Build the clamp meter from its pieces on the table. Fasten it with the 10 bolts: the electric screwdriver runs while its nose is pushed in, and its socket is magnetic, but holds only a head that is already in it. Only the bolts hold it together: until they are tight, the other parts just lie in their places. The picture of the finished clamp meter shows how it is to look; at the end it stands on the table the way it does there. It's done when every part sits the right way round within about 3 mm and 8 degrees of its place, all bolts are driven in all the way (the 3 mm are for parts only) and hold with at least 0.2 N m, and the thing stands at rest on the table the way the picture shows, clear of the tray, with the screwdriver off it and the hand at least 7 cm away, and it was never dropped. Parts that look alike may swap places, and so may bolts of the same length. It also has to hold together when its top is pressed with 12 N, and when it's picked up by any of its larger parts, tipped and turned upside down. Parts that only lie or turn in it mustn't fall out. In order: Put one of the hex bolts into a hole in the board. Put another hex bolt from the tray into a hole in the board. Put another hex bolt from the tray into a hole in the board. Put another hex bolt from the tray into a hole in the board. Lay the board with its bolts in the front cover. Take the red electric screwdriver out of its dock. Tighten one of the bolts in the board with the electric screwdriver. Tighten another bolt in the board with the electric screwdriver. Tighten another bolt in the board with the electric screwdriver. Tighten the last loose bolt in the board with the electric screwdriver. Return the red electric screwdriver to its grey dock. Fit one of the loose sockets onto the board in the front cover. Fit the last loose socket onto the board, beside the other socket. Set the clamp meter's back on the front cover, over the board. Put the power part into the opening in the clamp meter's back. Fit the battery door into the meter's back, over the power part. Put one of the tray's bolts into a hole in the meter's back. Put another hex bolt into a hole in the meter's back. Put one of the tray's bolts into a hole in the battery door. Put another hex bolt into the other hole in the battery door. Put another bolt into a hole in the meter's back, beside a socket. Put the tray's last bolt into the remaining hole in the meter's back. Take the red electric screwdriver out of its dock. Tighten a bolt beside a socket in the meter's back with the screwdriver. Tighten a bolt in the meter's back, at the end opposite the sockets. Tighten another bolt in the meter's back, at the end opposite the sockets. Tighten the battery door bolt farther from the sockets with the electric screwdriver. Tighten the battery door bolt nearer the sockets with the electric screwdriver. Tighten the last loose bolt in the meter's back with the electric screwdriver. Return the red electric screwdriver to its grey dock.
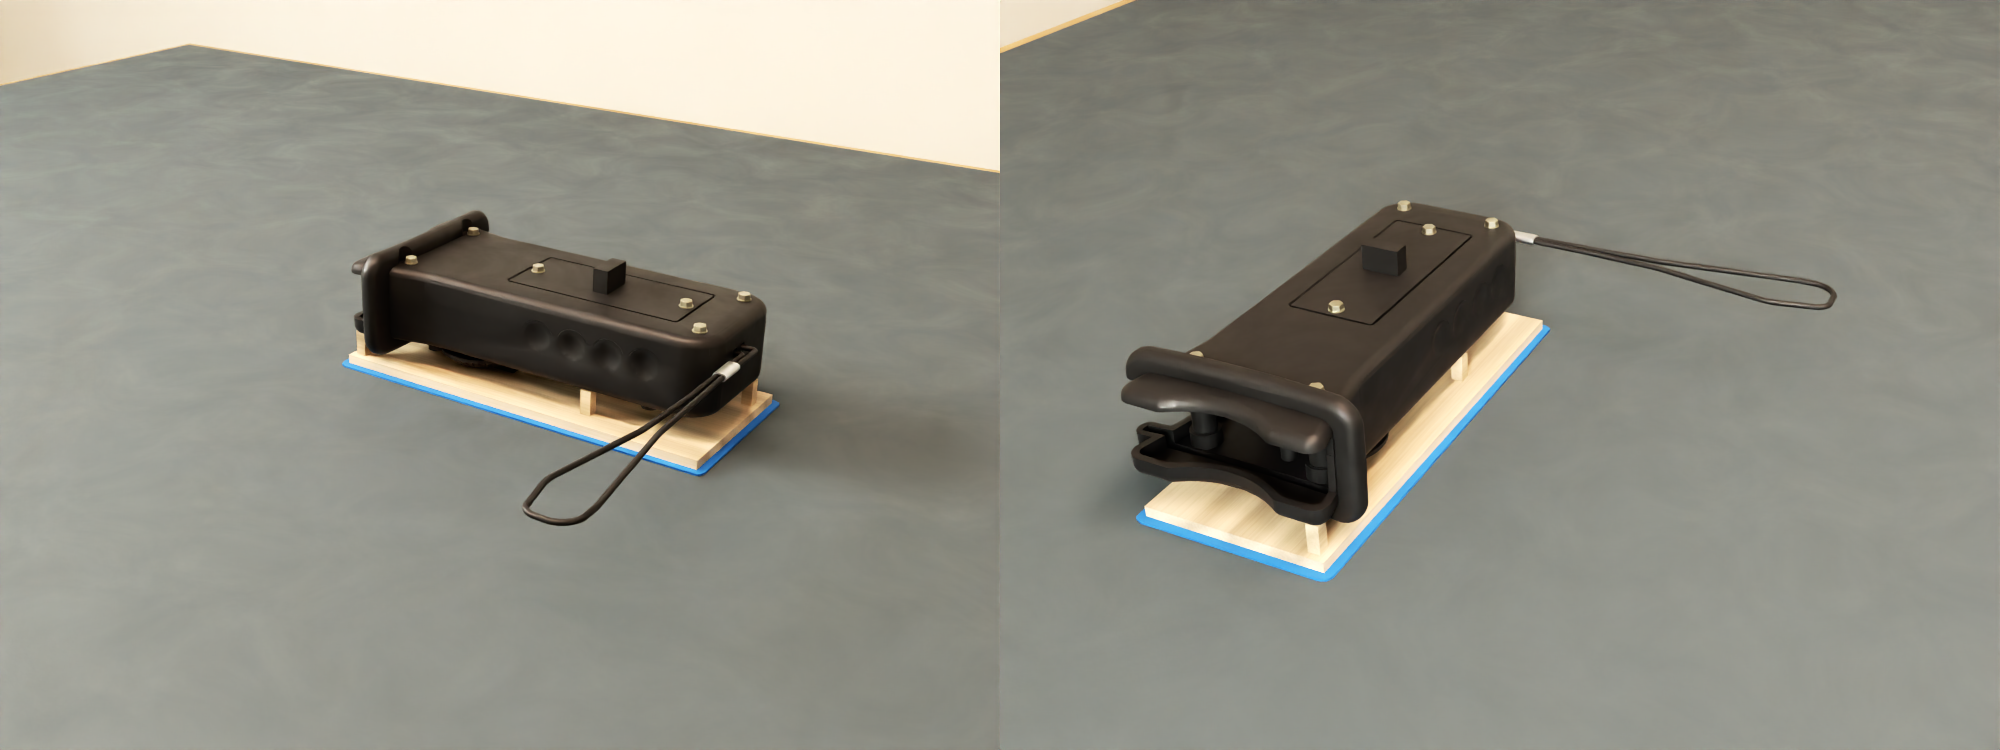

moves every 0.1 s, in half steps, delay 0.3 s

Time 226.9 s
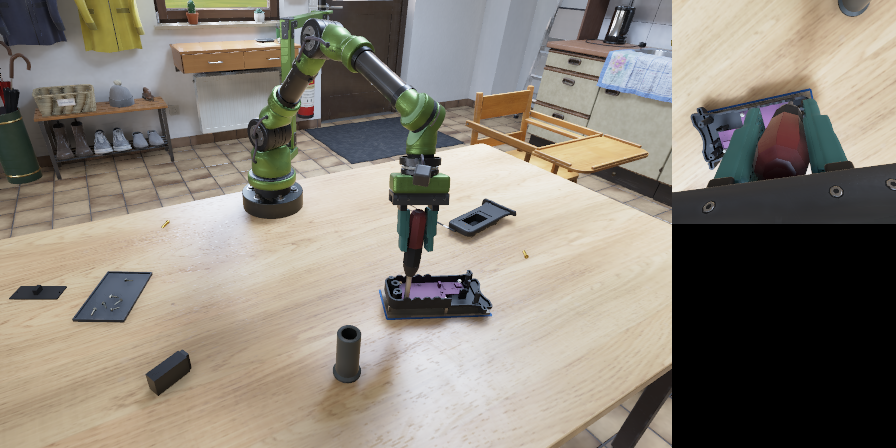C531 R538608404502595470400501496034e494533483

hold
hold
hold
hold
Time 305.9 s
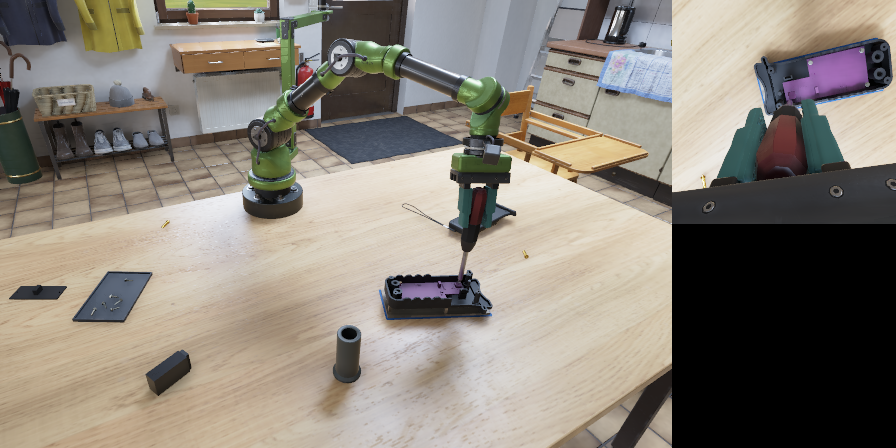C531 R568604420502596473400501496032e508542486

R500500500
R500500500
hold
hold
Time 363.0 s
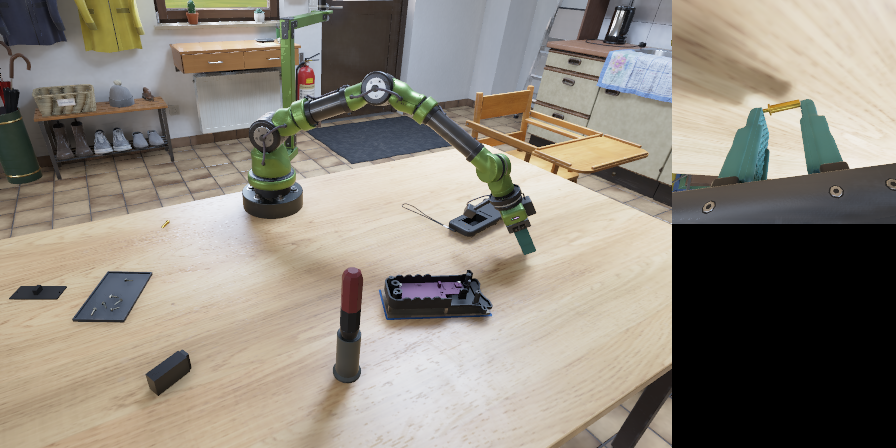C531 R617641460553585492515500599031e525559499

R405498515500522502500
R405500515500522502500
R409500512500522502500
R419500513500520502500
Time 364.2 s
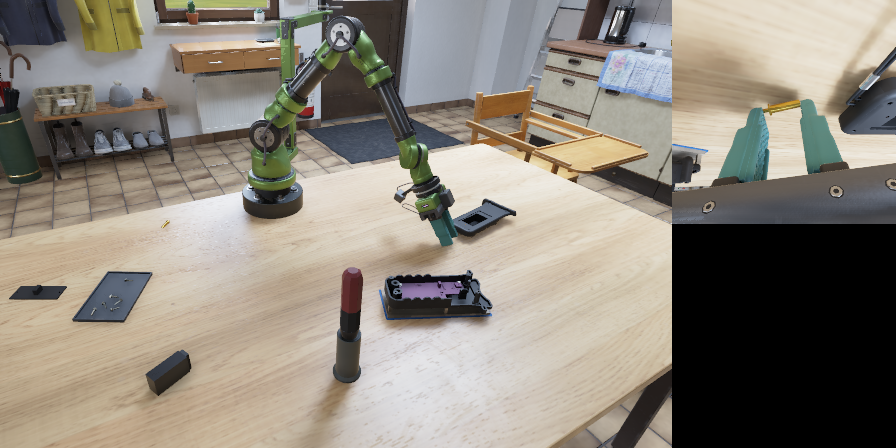C531 R574644468546585474548501588031e506534505

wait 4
R502502500500500500515
R502502500500500500505
hold
hold
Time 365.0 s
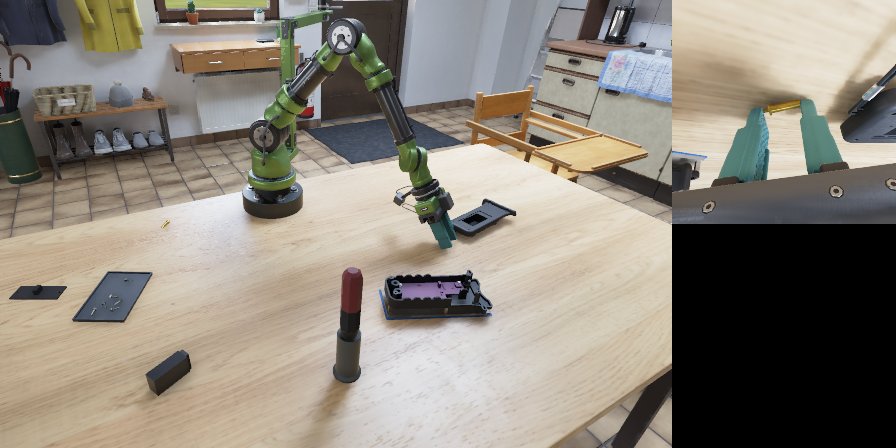C531 R574646468546585474548501588031e506534504

hold
hold
hold
hold
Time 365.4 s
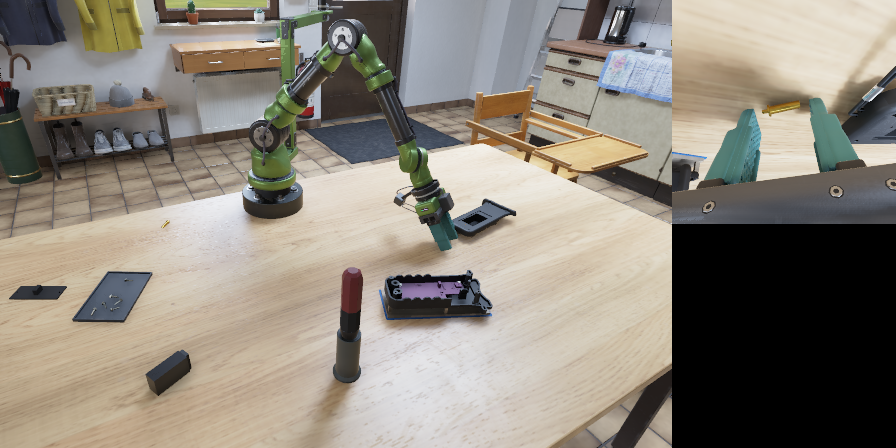C531 R574646468546585474548501588037e507534504

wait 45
R498496500500498500480
R498482500500494502500
R498476500501486506500
R500480500500470510500
R500488502498456514500e492496485
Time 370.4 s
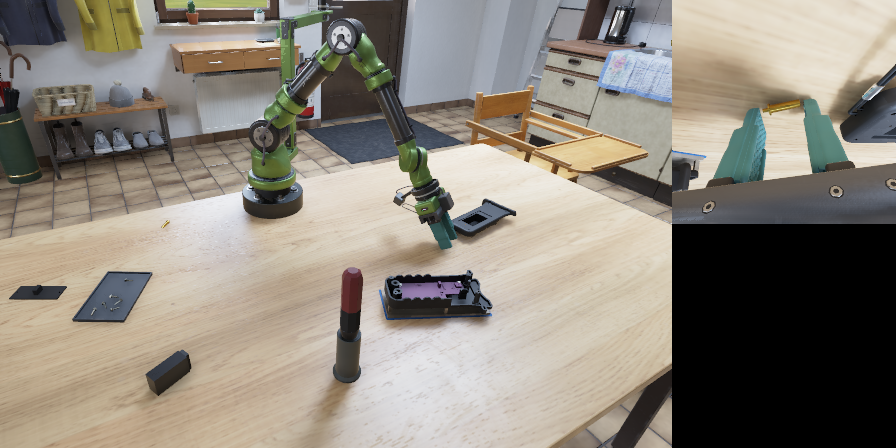C531 R574645468546585475547501588036e506534503

R498490502499446516500
R498488500499440516500
R498488500499438516500
R498488502498436514500
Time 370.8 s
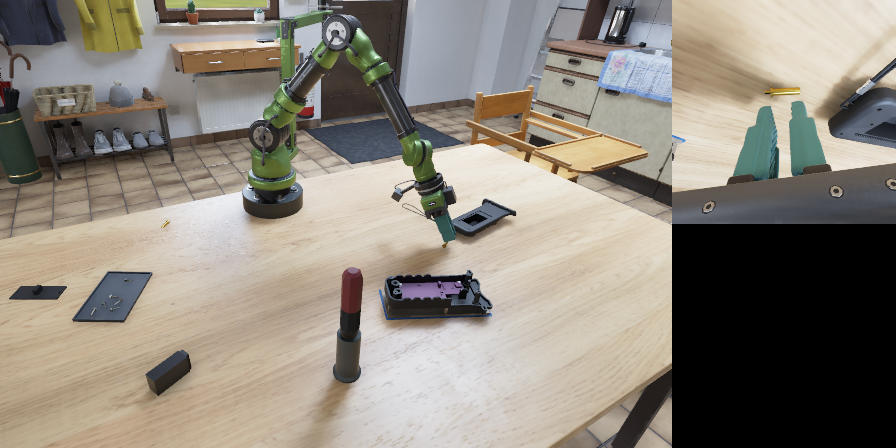C531 R573641468543590488517505598016e503532501

R496488501500434510500
R496490501501434508500
R496490501503434506500
R496488503505434503500e505520467
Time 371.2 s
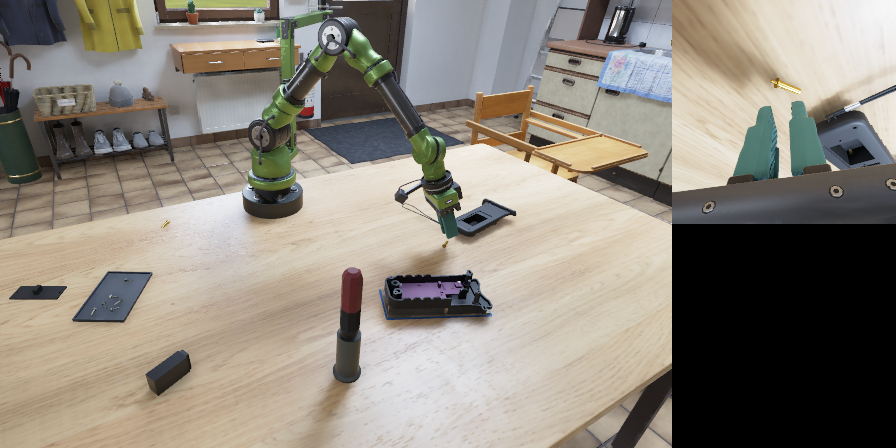C531 R573638468535593504474506596016e502533496

R498486502506434501500
R498492502508442499500
R496510501508458497500
R498524500504474497500
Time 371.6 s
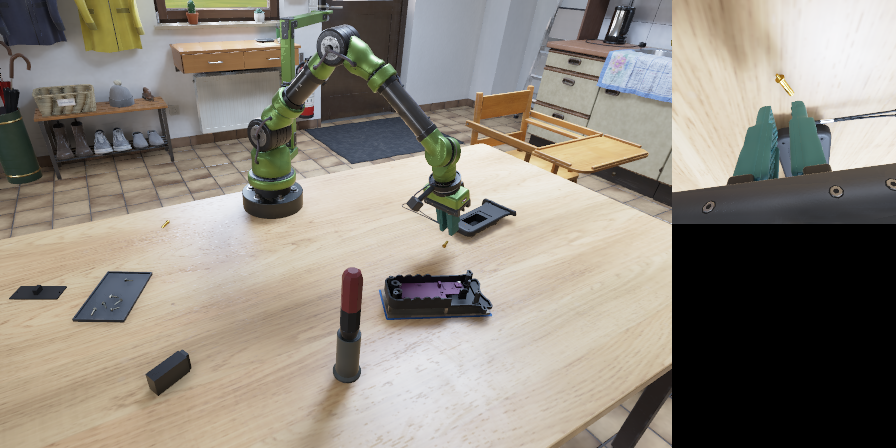C531 R572635469523594524425501567016e502538486

R500532500502488500500
R500530500
hold
hold
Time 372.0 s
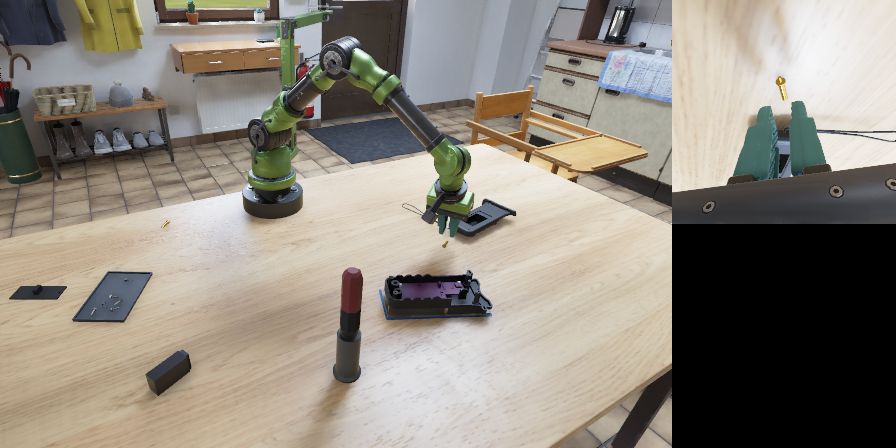C531 R572639469518593532413500549016e504542481

R500500500
hold
hold
hold
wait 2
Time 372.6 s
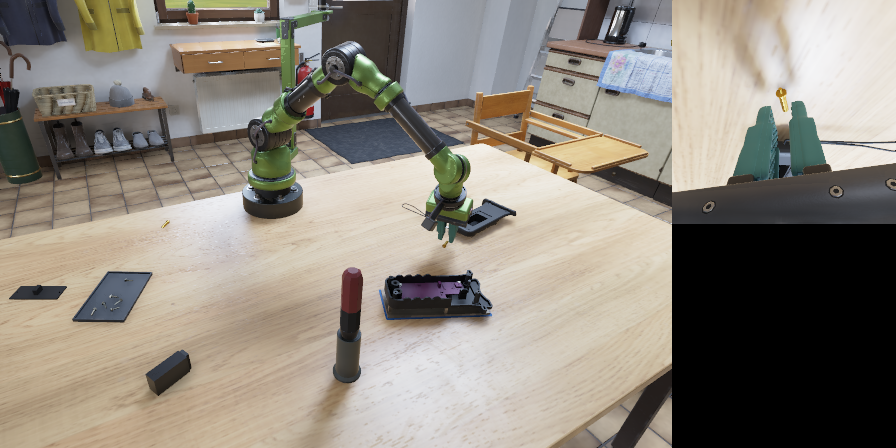C531 R572642469518593533412500548016e505544480

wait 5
R500498500505500495500
R500498500515500492500
R498498500524500488500
R500494500532500483500
R500492498537500478500
R500492498537500478500
R500492498532502483500
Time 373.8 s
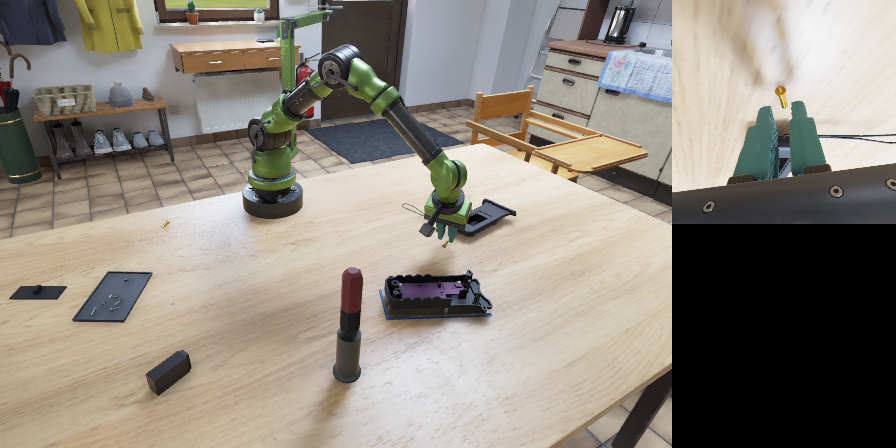C531 R572641469523588542412500548016e503546475

R500494498522502488500
R498498498513500492500
hold
R500500500
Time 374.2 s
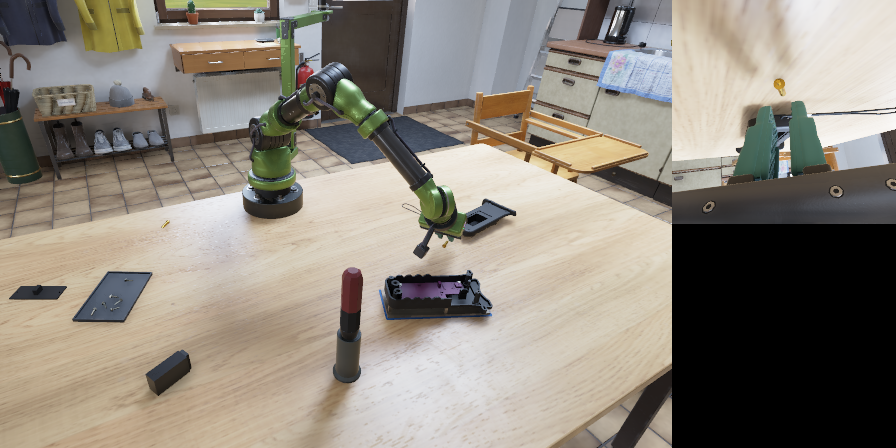C531 R572640468535569563413500549016e497553463

hold
hold
hold
hold
hold
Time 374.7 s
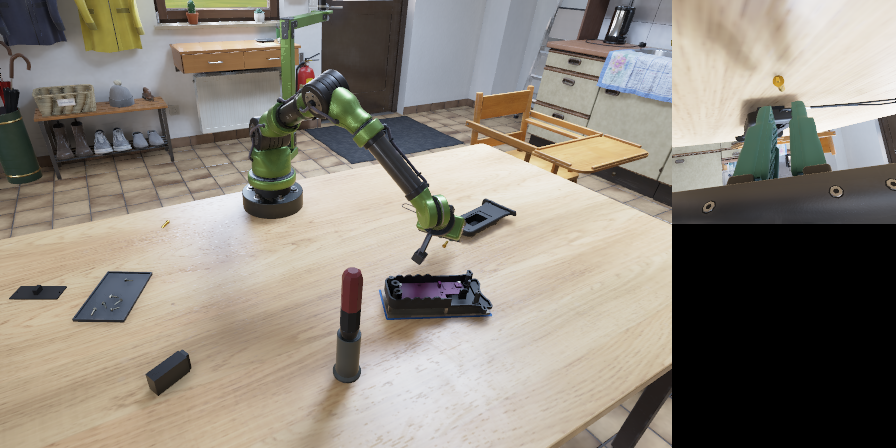C531 R571639468538564567413501549016e496555461

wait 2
R500502500
R498512500
R498524500
R498528500
R500524500
R502514500
hold
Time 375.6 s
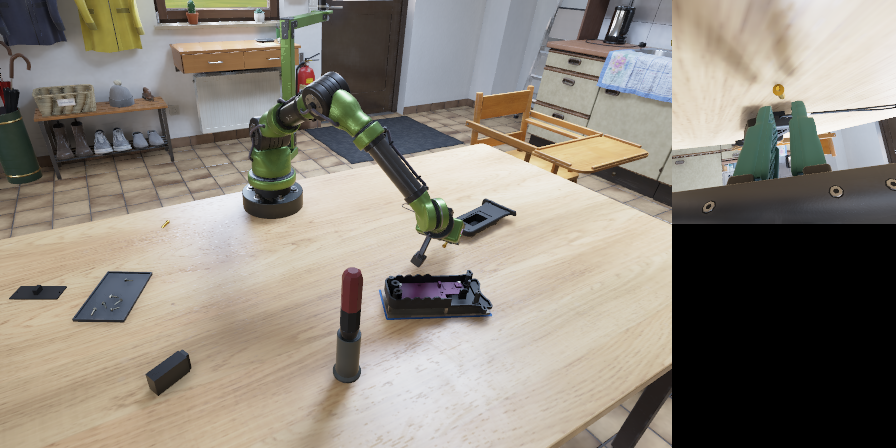C531 R571642468538564567413501549016e496557460

hold
R498500500500500500484
hold
hold
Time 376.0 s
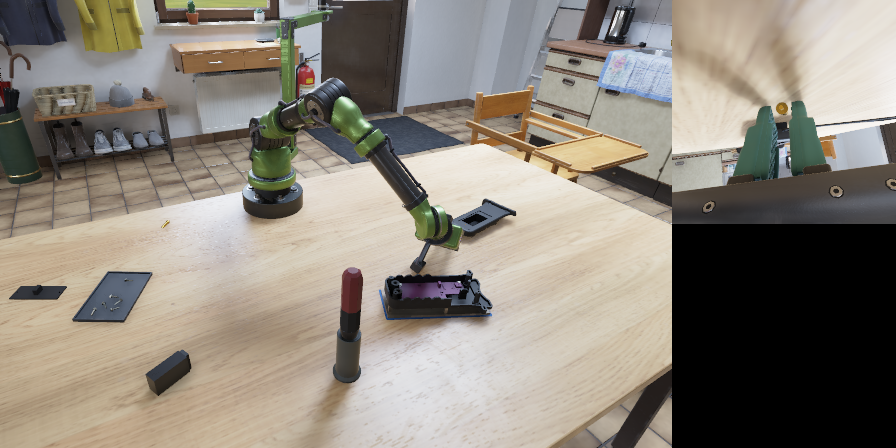C531 R571645468538564567413501549016e497559459

hold
hold
hold
hold
hold
